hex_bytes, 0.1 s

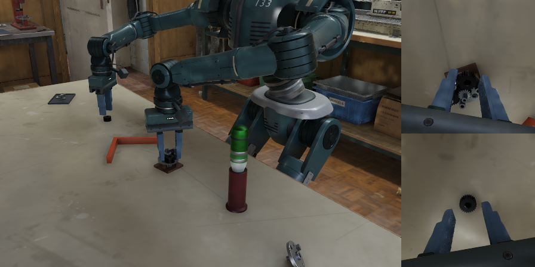R -316 458 1267, 0 100 0, -22 0 -98, 38. L -76 450 910, 1 100 0, -97 1 -24, 31. Base. Camera 499, 0 40 92, 100 0 0

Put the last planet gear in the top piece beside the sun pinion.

7F880484E8018017F4A6B8017CA77F7E37F97D6B83800800800
